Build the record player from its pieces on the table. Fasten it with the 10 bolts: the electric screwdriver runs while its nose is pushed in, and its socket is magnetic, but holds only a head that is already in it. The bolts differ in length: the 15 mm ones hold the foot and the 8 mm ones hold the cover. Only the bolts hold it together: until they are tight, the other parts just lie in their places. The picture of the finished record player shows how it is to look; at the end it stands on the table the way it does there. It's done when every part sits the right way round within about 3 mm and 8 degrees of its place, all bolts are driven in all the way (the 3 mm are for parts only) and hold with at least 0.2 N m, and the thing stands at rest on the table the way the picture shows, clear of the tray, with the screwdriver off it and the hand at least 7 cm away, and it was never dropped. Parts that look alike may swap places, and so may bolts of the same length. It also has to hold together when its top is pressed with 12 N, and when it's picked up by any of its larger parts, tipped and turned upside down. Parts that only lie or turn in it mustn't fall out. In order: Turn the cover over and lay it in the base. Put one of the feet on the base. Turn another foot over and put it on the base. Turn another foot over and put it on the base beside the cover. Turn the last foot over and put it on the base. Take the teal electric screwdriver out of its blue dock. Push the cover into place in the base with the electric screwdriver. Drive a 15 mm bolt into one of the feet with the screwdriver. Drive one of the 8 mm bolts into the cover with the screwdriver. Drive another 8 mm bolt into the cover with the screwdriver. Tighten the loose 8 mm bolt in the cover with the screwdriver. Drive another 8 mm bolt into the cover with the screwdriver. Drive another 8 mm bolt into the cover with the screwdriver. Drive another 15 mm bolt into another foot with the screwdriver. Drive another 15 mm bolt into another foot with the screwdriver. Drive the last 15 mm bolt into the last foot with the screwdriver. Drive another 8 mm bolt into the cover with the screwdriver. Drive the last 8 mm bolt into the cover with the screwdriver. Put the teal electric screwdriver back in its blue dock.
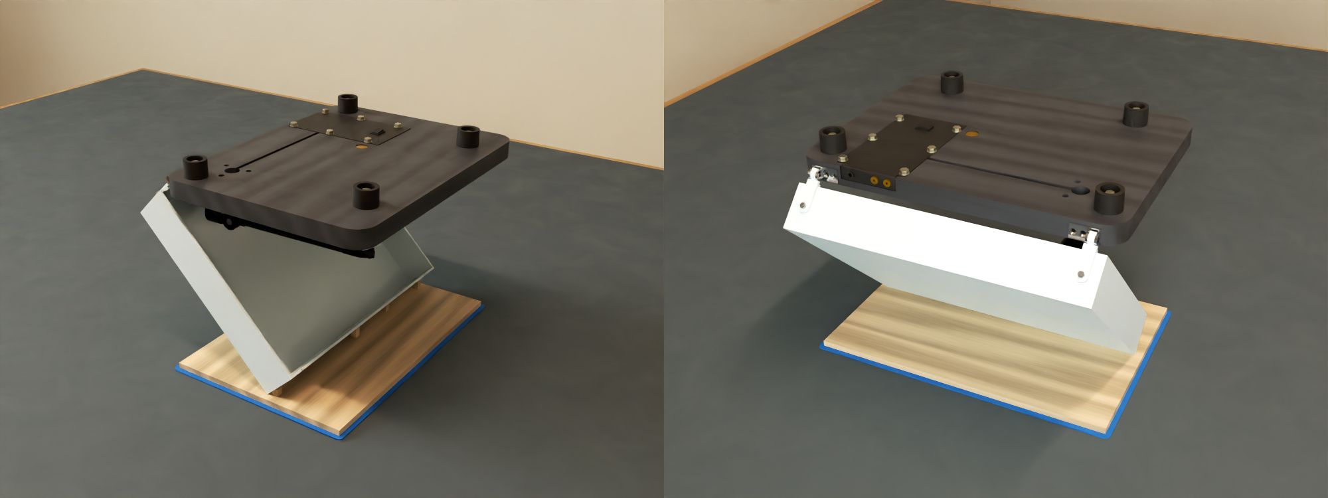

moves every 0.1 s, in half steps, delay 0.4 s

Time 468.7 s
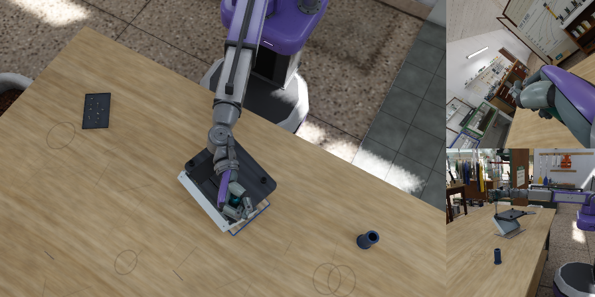C567 R512738306577499436436499423000t537565601i519532574m506529574r492525570l478529572e496744384

hold
Rl505499475
Rl504499475
R499502502m501499498
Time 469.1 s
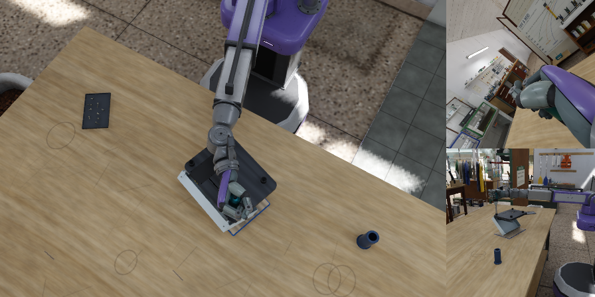C567 R512738306577499436436499423000t537565601i519532574m505529574r492525570l478529572e496744384

Rl505498476
hold
hold
Rl504498476
Rm500500499
